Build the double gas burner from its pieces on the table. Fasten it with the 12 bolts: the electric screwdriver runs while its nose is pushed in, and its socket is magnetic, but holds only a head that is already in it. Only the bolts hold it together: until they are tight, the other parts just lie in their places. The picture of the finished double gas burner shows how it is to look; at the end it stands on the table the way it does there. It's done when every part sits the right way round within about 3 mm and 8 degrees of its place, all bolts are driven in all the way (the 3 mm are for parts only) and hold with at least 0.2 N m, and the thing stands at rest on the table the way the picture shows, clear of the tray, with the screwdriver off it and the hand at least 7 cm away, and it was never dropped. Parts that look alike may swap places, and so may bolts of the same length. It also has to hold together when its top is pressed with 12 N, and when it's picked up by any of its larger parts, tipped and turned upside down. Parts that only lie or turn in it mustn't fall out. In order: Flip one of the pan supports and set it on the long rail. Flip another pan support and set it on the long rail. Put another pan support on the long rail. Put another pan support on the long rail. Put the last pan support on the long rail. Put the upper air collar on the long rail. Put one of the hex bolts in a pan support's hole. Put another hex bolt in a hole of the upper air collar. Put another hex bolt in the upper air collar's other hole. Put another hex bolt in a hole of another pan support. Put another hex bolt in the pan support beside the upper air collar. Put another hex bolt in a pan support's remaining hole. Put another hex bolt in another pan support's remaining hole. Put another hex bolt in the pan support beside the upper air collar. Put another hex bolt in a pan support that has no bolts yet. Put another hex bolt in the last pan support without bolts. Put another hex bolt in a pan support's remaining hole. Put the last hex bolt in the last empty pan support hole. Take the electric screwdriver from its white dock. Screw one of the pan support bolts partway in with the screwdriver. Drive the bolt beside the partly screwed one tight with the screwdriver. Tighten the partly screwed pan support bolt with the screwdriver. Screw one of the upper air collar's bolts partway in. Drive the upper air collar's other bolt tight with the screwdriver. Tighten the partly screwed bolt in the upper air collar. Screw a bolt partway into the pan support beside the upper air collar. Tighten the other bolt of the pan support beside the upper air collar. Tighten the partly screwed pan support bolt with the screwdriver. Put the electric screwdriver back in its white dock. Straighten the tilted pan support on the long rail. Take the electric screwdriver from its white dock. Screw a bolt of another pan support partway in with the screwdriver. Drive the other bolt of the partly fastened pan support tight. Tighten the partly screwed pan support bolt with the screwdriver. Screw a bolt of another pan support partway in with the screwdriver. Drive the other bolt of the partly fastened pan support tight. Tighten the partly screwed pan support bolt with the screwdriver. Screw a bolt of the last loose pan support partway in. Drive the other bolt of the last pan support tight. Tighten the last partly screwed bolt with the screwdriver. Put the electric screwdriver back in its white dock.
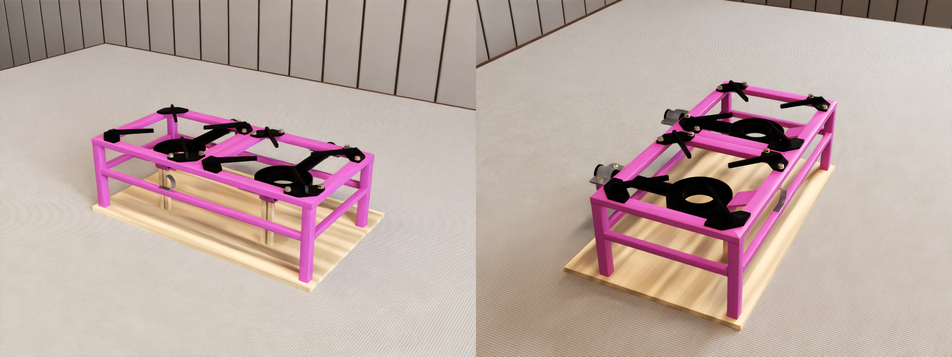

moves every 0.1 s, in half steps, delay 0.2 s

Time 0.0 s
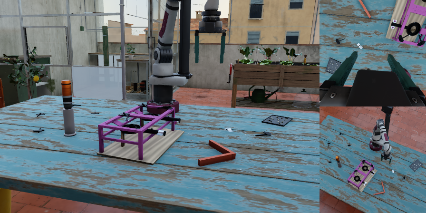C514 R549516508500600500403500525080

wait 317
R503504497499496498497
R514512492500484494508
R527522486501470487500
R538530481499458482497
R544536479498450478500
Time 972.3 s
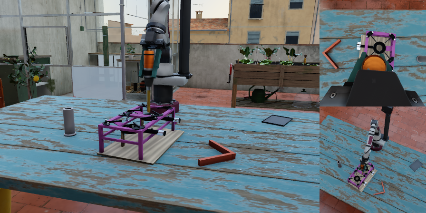C514 R492525474484589458407500536035

R500498500
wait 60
R505500503
R510502507
R510502507
R507504504
R503506503
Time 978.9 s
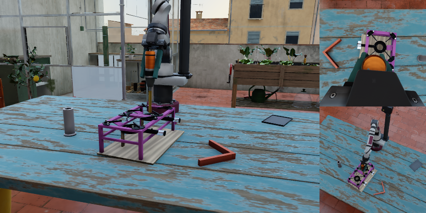C514 R494526475484589458407500536035

R501504502
R498502501
hold
R500498500
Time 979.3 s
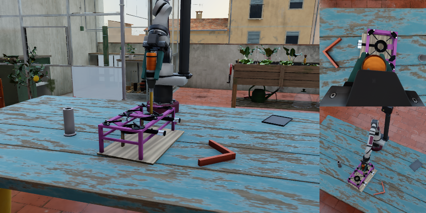C514 R494527475484589458407500536035

hold
hold
hold
R502498501
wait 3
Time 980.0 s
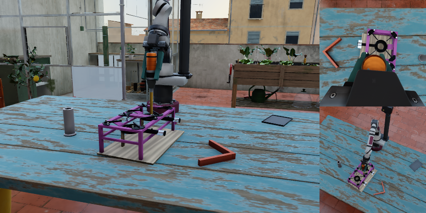C514 R494527475484589458407500536035

hold
hold
hold
R499500502
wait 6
R501498498
hold
hold
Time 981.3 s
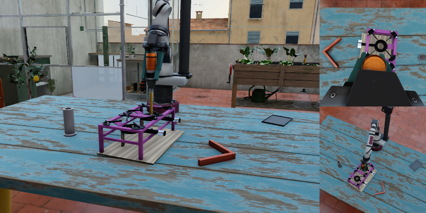C514 R494527476484589458407500536035

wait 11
R501498502
R501500502
R501502502
hold
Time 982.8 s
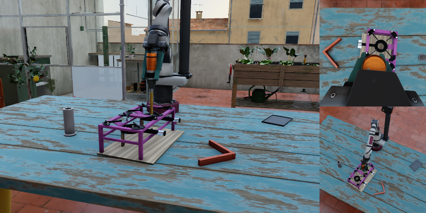C514 R494527475484589458407500536035

R500500500
R500502500
hold
hold
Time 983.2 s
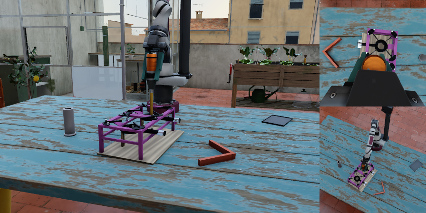C514 R494528475484589458407500536035

hold
hold
hold
hold
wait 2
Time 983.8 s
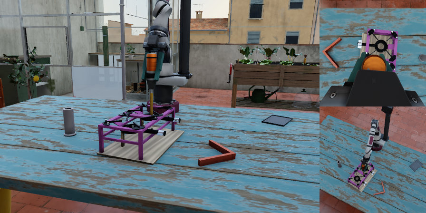C514 R494528475484589458407500536035

hold
hold
R500498500
R500494500
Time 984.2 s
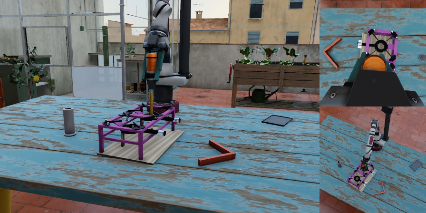C514 R494528475484589458407500536035

R500488500
R498484499
R490486495
R485490492
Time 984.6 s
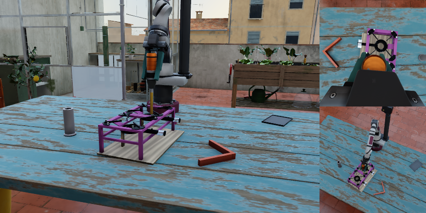C514 R494527476484589458407500536035

R490494495
hold
hold
hold
